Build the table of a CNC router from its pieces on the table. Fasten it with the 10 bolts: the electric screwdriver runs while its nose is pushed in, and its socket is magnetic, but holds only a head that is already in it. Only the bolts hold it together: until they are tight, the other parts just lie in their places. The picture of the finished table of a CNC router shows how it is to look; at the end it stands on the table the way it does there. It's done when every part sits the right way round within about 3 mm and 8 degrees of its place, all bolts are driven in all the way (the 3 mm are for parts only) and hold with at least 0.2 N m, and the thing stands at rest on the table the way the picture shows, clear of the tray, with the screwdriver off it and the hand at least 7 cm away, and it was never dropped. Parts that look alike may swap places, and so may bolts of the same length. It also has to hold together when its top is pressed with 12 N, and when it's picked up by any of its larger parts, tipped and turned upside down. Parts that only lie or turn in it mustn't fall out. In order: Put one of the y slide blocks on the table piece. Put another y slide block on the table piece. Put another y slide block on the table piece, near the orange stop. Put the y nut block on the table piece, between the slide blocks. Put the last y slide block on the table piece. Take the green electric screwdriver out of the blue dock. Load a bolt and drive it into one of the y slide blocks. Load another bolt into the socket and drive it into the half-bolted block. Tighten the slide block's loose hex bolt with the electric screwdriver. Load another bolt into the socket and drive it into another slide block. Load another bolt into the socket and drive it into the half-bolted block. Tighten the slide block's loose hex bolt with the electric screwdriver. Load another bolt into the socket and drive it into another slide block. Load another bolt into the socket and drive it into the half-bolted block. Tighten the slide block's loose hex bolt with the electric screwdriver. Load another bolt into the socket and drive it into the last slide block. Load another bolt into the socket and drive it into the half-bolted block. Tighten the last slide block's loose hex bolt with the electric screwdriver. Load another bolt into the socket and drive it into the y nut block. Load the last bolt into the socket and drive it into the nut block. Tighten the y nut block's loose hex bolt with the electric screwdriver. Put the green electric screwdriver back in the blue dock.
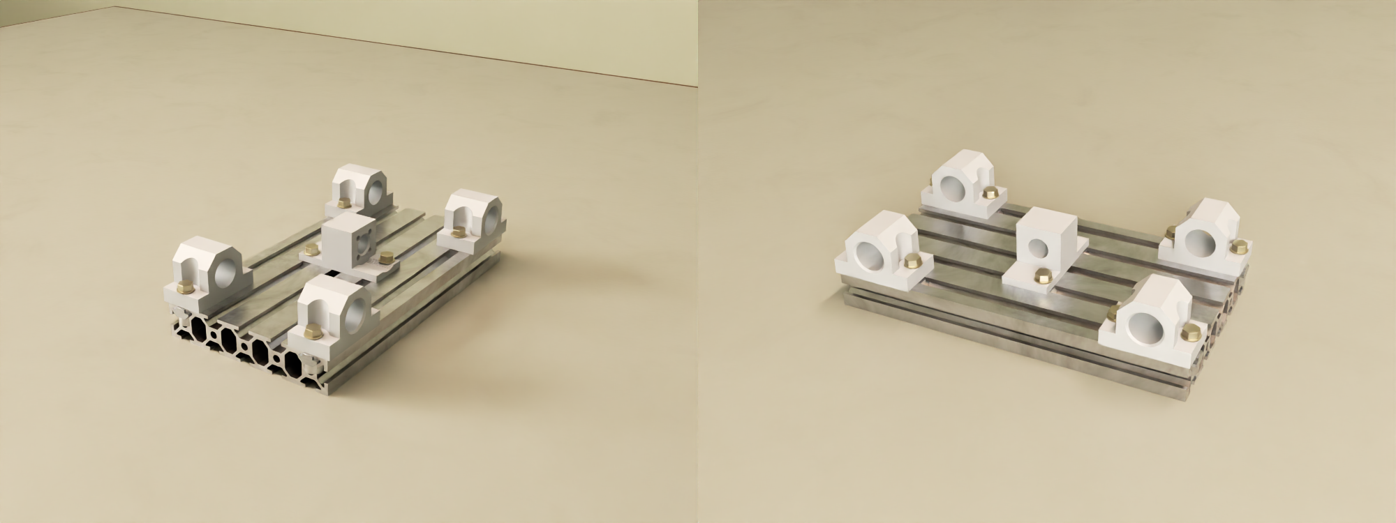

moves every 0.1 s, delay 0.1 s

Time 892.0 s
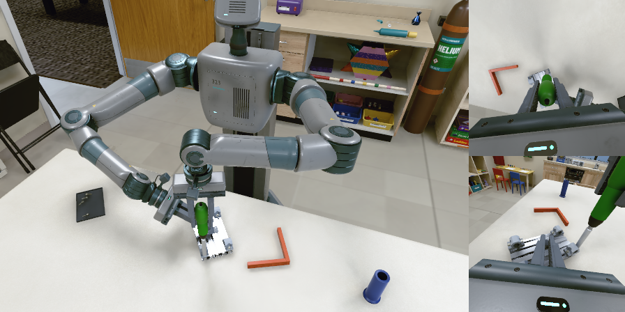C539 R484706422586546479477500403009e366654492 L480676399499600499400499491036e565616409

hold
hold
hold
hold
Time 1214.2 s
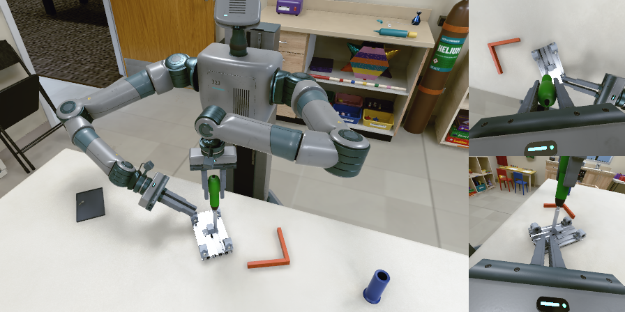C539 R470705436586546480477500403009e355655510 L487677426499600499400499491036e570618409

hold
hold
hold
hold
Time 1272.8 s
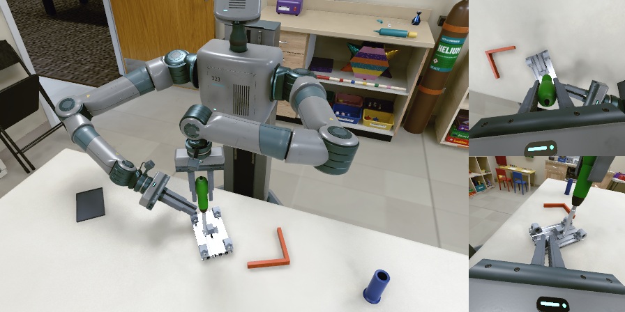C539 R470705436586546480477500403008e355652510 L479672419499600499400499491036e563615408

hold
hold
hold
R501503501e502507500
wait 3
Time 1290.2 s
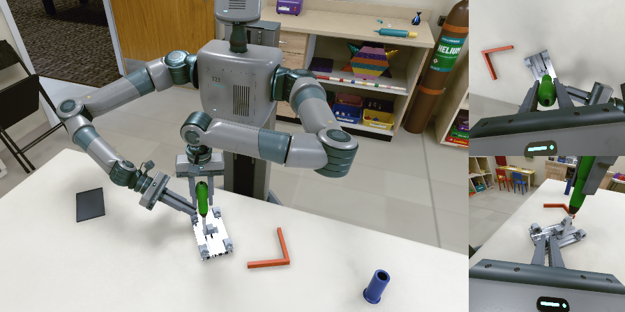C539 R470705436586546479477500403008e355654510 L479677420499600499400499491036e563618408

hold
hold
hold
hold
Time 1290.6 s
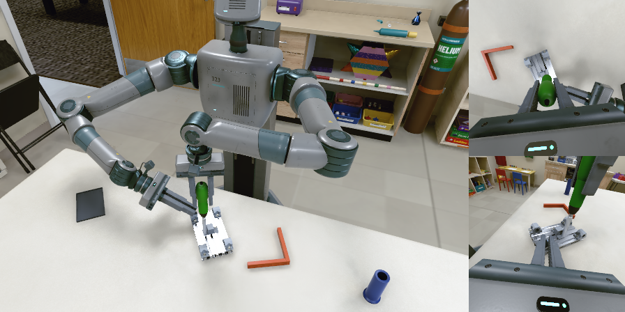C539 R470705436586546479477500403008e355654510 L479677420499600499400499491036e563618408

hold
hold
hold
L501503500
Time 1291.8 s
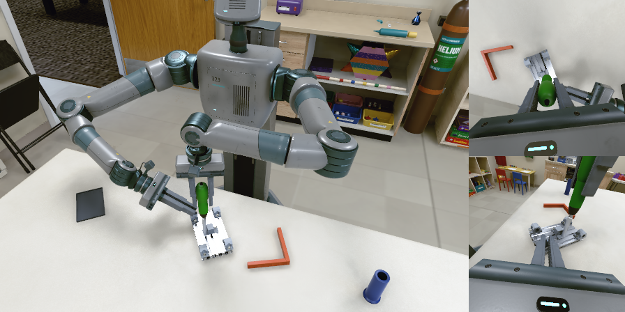C539 R470705436586546479477500403008e355654510 L479678420499600499400499491036e563618408

hold
hold
hold
hold
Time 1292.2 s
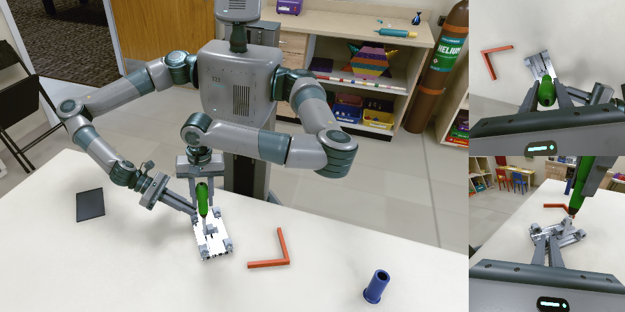C539 R470705436586546479477500403008e355654510 L479678420499600499400499491036e563618408

L501503501
hold
R500504502
hold
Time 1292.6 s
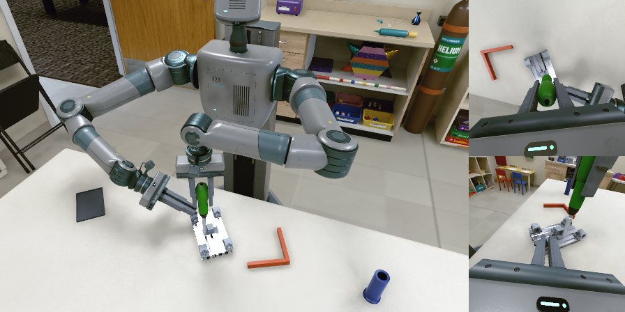C539 R470705436586546479477500403008e355654510 L479678420499600499400499491036e563618408

hold
hold
hold
hold
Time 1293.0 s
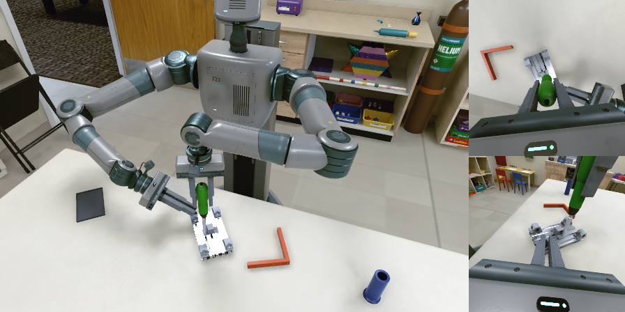C539 R470705436586546479477500403008e355654510 L479678420499600499400499491036e563618408

hold
hold
hold
hold
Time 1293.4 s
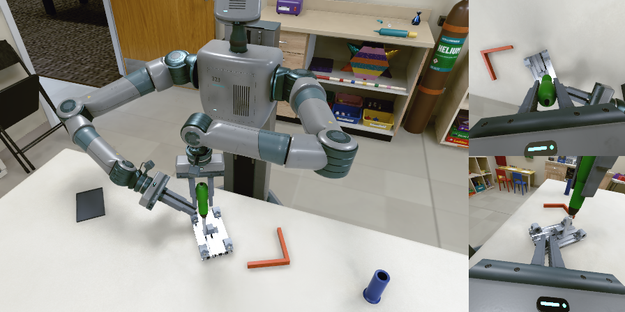C539 R470705436586546479477500403008e355654510 L479678420499600499400499491036e563618408

hold
R501503501
hold
hold
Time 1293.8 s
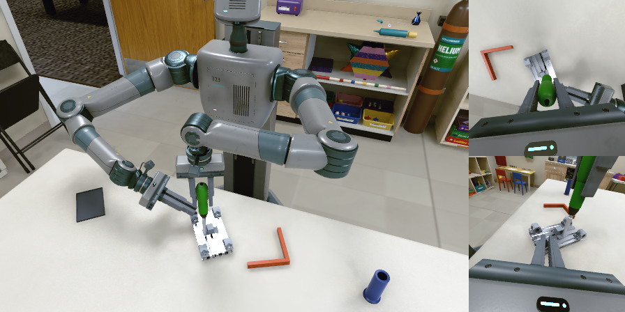C539 R470705436586546479477500403008e355654510 L479678420499600499400499491036e563618408

hold
hold
hold
hold
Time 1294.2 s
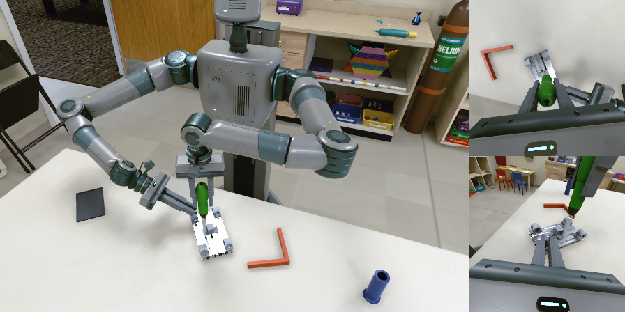C539 R470705436586546479477500403008e355654510 L479678420499600499400499491036e563618408

hold
hold
hold
hold
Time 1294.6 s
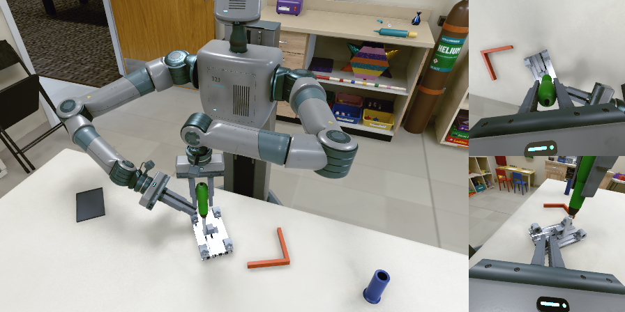C539 R470705436586546479477500403008e355654510 L479678420499600499400499491036e563618408

hold
hold
hold
hold
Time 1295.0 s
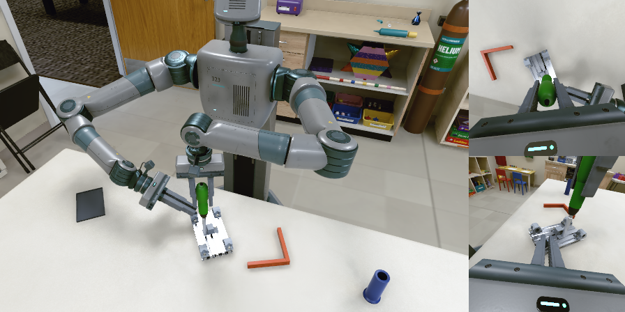C539 R470705436586546479477500403008e355654510 L479678420499600499400499491036e563618408

hold
hold
hold
hold
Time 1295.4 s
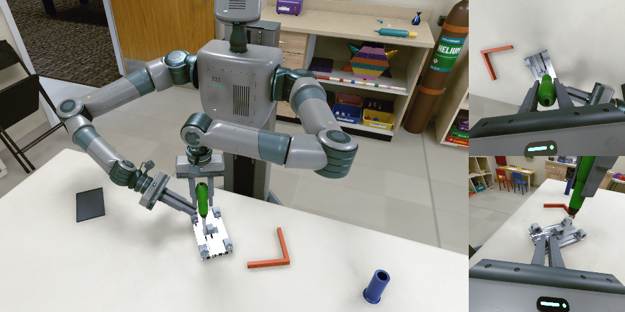C539 R470705436586546479477500403008e355654510 L479678420499600499400499491036e563618408

hold
hold
hold
hold
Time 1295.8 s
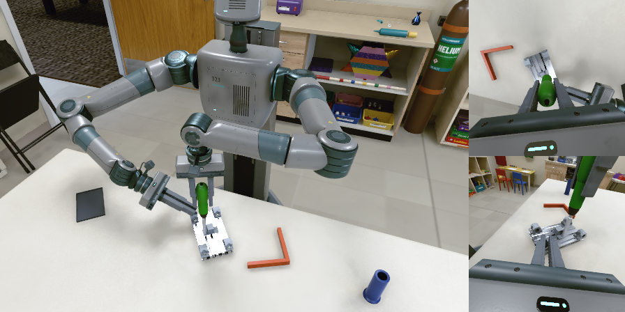C539 R470705436586546479477500403008e355654510 L479678420499600499400499491036e563618408

hold
hold
hold
hold
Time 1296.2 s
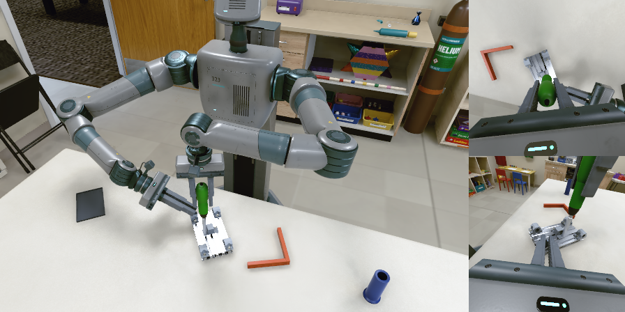C539 R470705436586546479477500403008e355654510 L479678420499600499400499491036e563618408

hold
hold
hold
hold
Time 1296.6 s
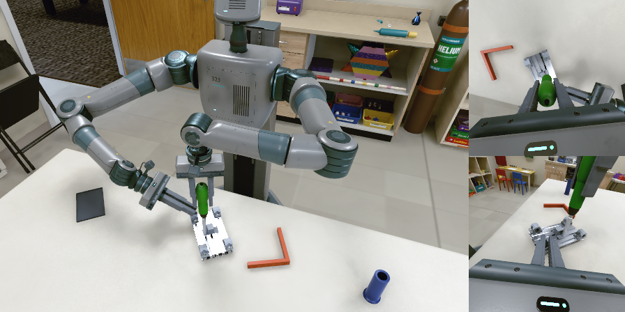C539 R470705436586546479477500403008e355654510 L479678420499600499400499491036e563618408

hold
hold
hold
hold
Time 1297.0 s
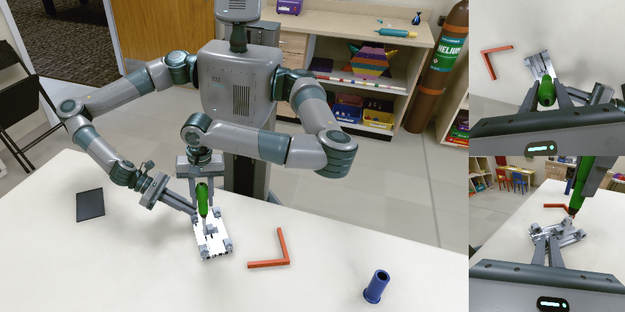C539 R470705436586546479477500403008e355654510 L479678420499600499400499491036e563618408

L501499501
L502496501
L501491500
L501487500
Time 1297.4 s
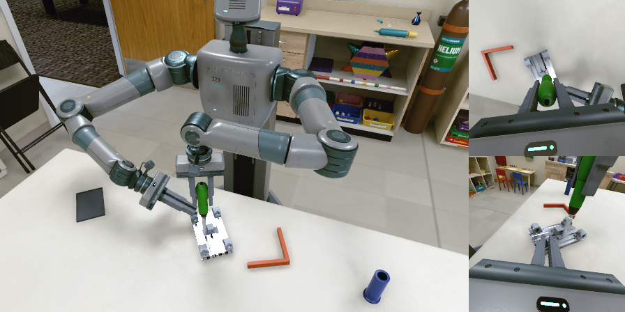C539 R470705436586546479477500403008e355654510 L479677420499600499400499491036e563618408

L502481501
L504477504
L510482509
L516489514
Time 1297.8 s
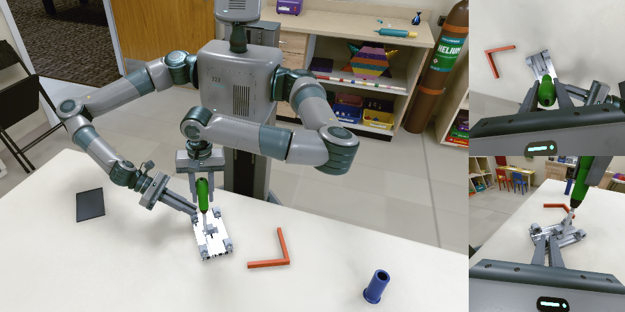C539 R470705436586546479477500403008e355654510 L480672421499600499400499491036e564615408

R500504501 L520496517
L522500518
L517505515
L511509509
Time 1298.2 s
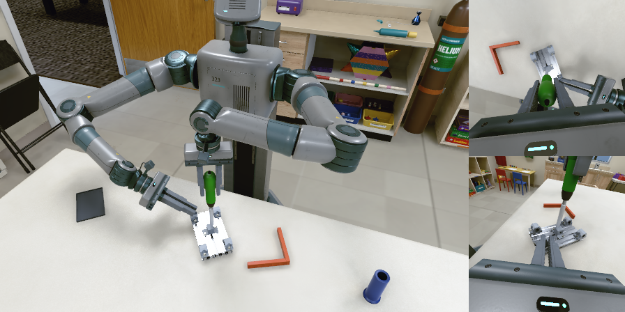C539 R470705436586546479477500403008e355654510 L486672426499600499400499491036e569615409

L505510505
L502509502
L501507501
L501506500
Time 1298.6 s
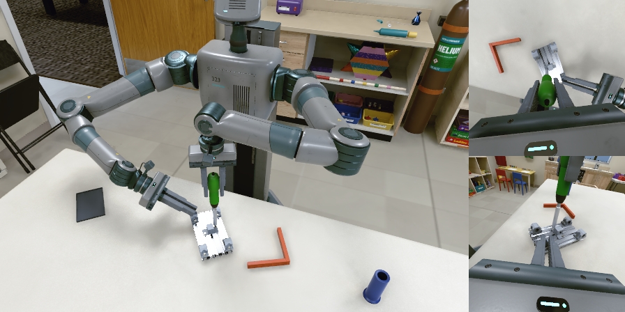C539 R470705436586546479477500403008e355654510 L487675427499600499400499491036e570617408

R501503502 L501505500
L501504501
L501504501
L501506501
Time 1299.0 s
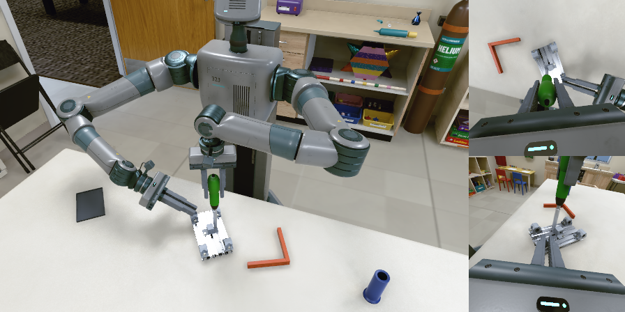C539 R470705436586546479477500403008e355654510 L487676427499600499400499491036e570618408

L501506500
L501506500
R500504501
hold
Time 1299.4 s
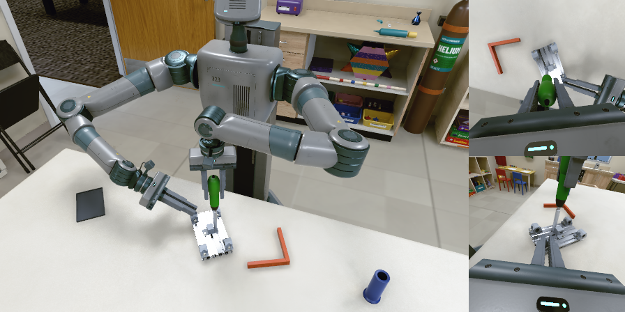C539 R470705436586546479477500403008e355654510 L487677426499600499400499491036e570618408

L501503501
hold
R501503501
hold
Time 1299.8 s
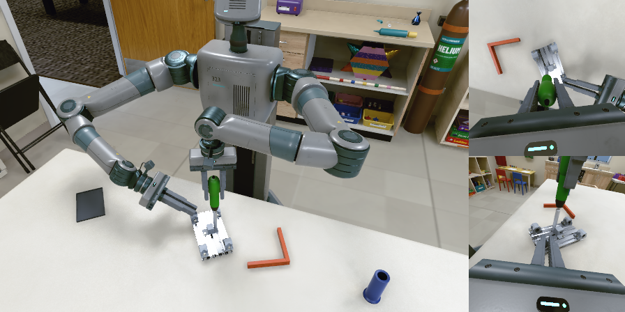C539 R470705436586546479477500403008e355654510 L487677426499600499400499491036e570619408

L501503502
hold
L501503502
hold
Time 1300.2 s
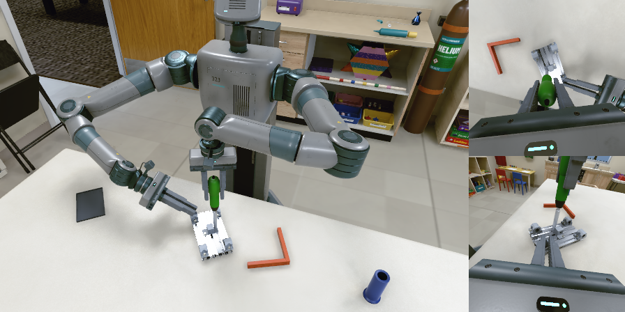C539 R470705436586546479477500403008e355654510 L487678426499600498400499491036e570619408

L501503501
hold
L500503501
hold
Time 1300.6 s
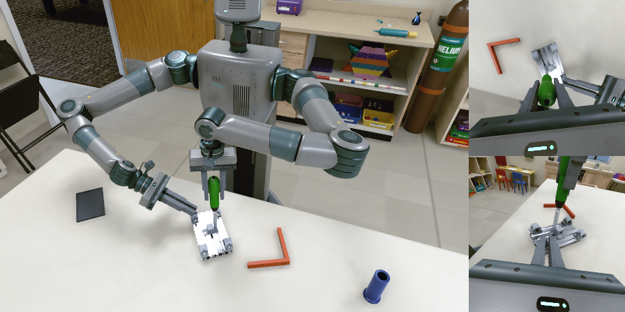C539 R470705436586546479477500403008e355654510 L487678426499600499400499491036e570619408

L500503501
R500503501 L501503501
hold
L501503501
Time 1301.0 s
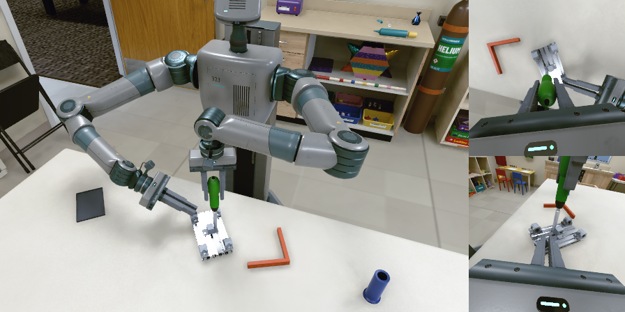C539 R470705436586546479477500403008e355654510 L487678426500600499400499491036e570619408

R500504501
L501503501
hold
L501503501
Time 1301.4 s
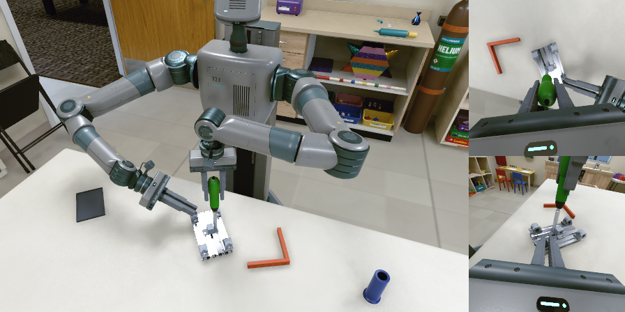C539 R470705436586546479477500403008e355654510 L487678426499600499400499491036e570619408

hold
hold
R500503501
hold
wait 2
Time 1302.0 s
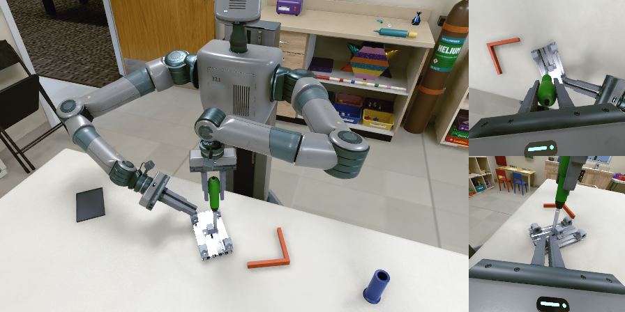C539 R470705436586546479477500403008e355654510 L487678426499600499400499491036e570619408

hold
hold
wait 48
L501500501
L501497501
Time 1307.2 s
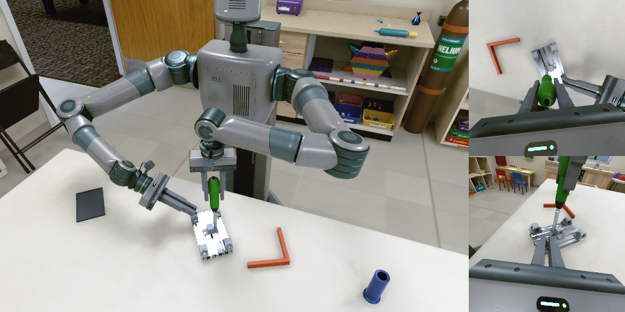C539 R470705436586546479477500403008e355654510 L487678426499600499400499491036e570619408

L501489501e500492501
L501481501
L502469501
L504458500
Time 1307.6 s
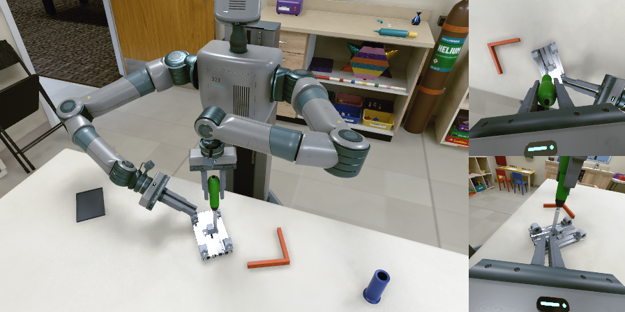C539 R470705436586546479477500403008e355654510 L487675426499600499400499491036e570616409

L514460495
R501503502 L527468488
R501498501 L542478480
R501492501 L553485475e553498509
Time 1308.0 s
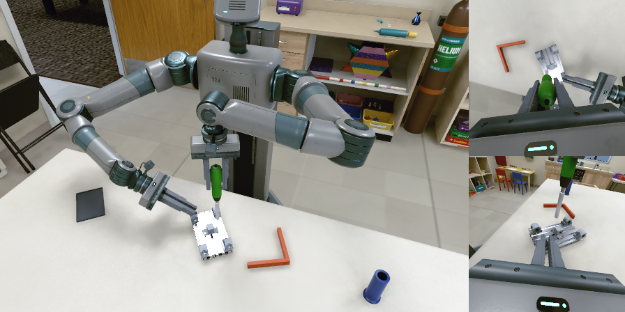C539 R470705436586546479477500403008e355654510 L494663423499600499400499491036e577611410

R499480501 L559488472
R495468502 L562489472
R483471506 L563490472
R469480509 L563490471
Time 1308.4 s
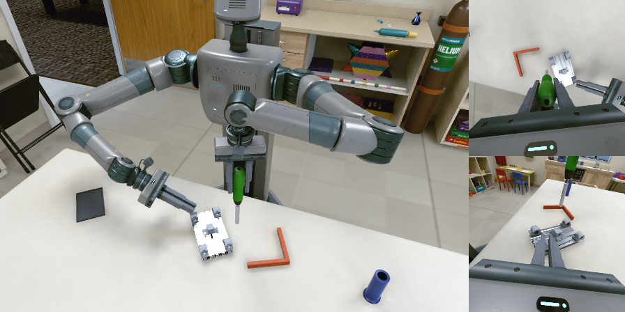C539 R469699436586547480477501403008e353648511 L510660415499600499400499491036e596611415

R454494512 L563489470e553499523
R444502515 L562488469e550492526
R440506516e486503543 L562488470
R440505516 L561490470
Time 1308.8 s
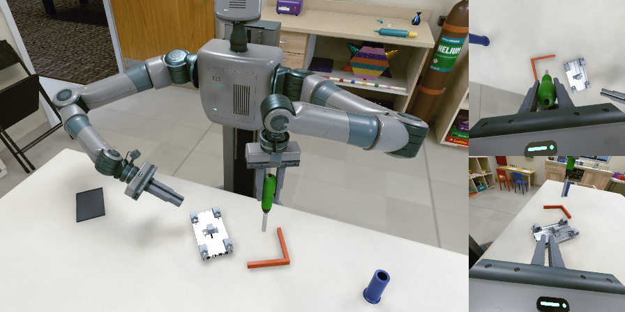C539 R454697440586547479476501403008e348649524 L530657405499600500400499491036e613610423

R450504513 L562491471
R463503510 L563492471
R478502506 L564491471
L563490471
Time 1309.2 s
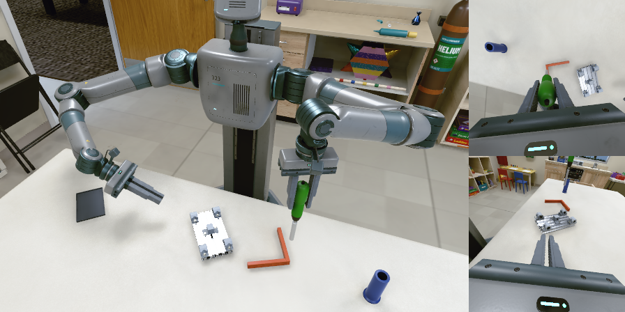C539 R438698443586547479477500403008e346648533 L552654394499600500400499491036e626612430

L563489471
L563489471e520502518
Re500500498 L563491471
L562493470
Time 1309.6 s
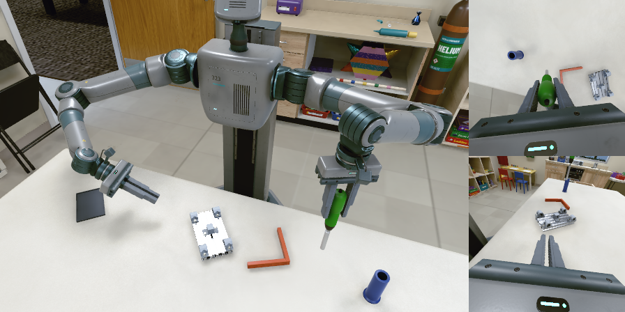C539 R437699444586547480477501403008e346649534 L570652386499600500400499491036e633613437

L562495470
L562499470
L558502472
L551505476
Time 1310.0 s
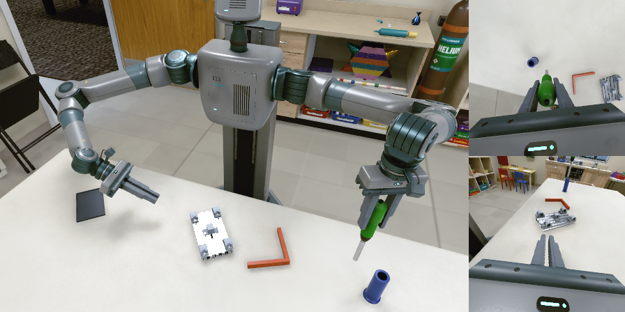C539 R437699444586547480477501403008e346648534 L590651376498600500400498491036e637614440

L537509483
L523513490
L511511496
hold
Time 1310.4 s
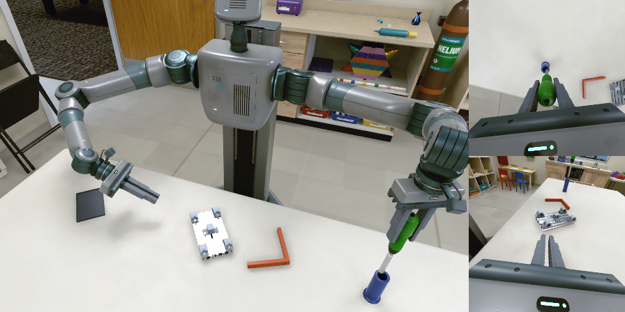C539 R437699444586547480477501403008e346648534 L602655370499600500400499491036e639616442

hold
hold
hold
L499498501
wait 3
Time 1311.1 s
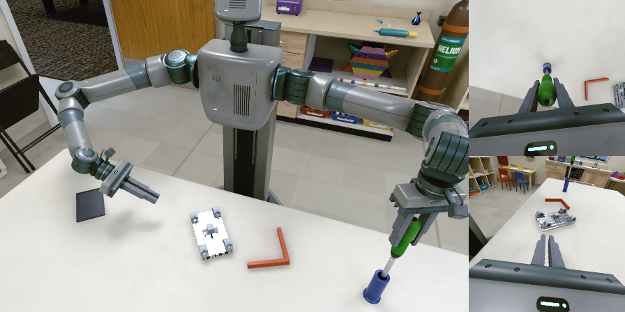C539 R437699444586547480477501403008e346648534 L602656370499600499400499491036e639616442

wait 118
L499498502
L498499502
L498500502
L498501501
L499502501
L499503502
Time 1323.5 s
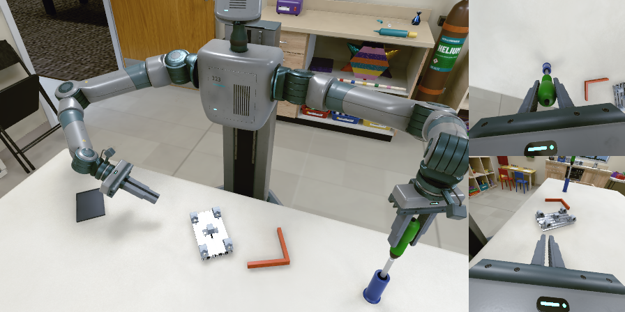C539 R437699444586547480477501403008e346648534 L602657370499600500400499491036e639617442

L500504502
L500504502
L501504502
L500504501
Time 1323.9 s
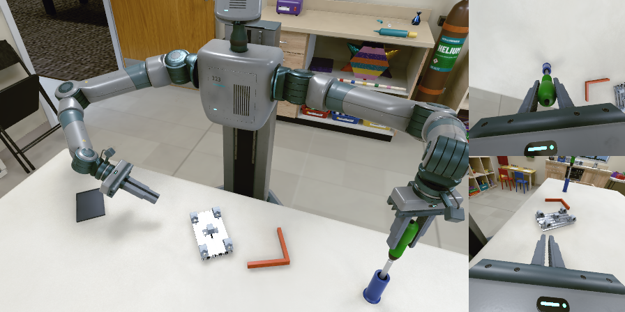C539 R437699444586547480477501403008e346648534 L602659370499600499400499491036e639617442

L500503501
L500503501
hold
hold
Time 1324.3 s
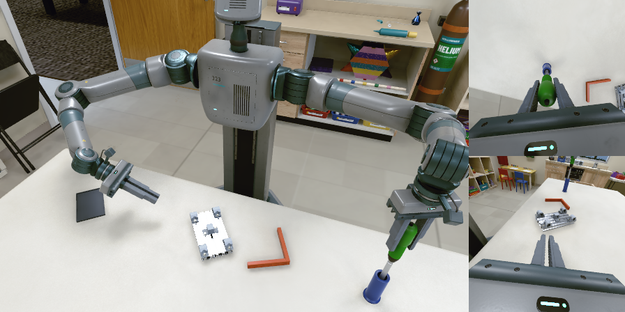C539 R437699444586547480477501403008e346648534 L602661370499600500400499491036e639618442

hold
L499498502
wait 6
L500499501
L500504501
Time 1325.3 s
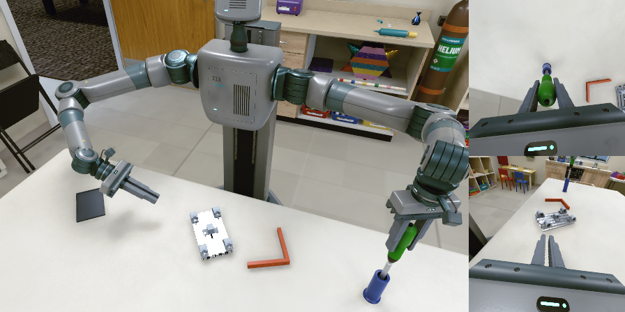C539 R437699444586547480477501403008e346648534 L602661370499600499400499491036e640618442

L499511501
L499521502
L499529502
L500533501
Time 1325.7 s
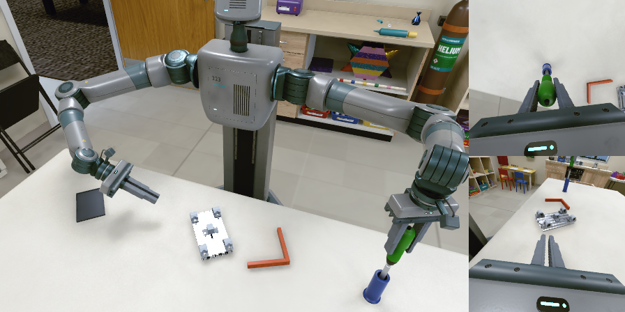C539 R437699444586547480477501403008e346648534 L602667370499600499400499491036e640620443

L500533501
L500529501
L499523501
L500518502
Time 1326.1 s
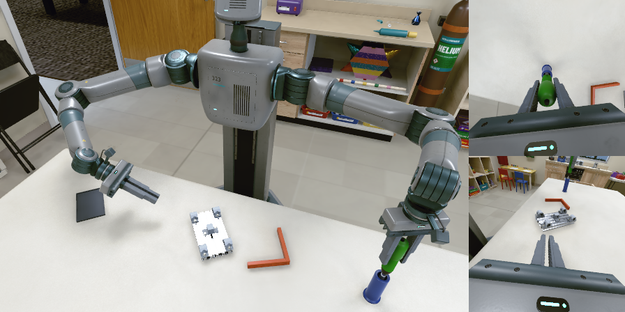C539 R437699444586547480477501403008e346648534 L602677370499600500400499491036e641623444

L500512502
L500507502
hold
hold
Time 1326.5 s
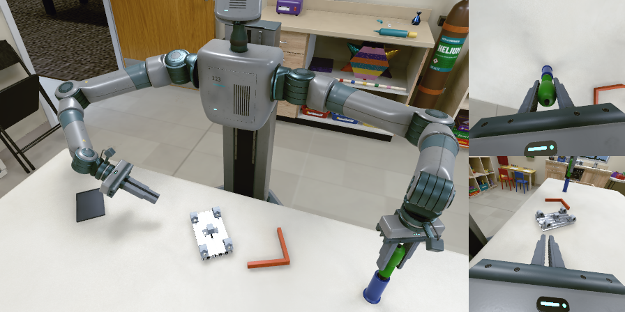C539 R437699444586547480477501403008e346648534 L602681370499600500400499491036e642624444

hold
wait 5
L500499501500500500526
hold
hold
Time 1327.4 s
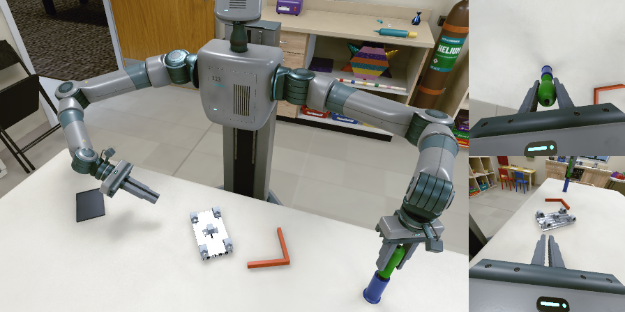C539 R437699444586547480477501403008e346648534 L602682370499600499400499491062e642624445

L499499501
hold
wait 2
L500495501
L500490501
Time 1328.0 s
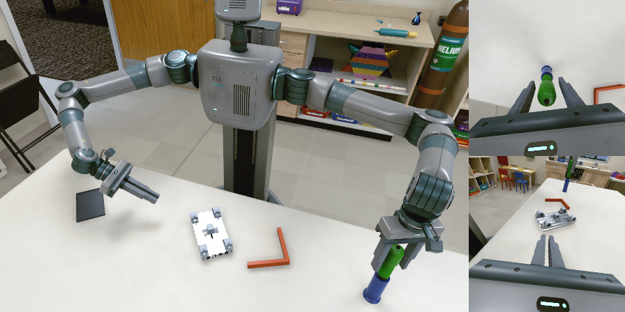C539 R437699444586547480477501403008e346648534 L602682370499600500400499491062e642624444

L500479501
L500468502e496488497
L500457502
L500450501
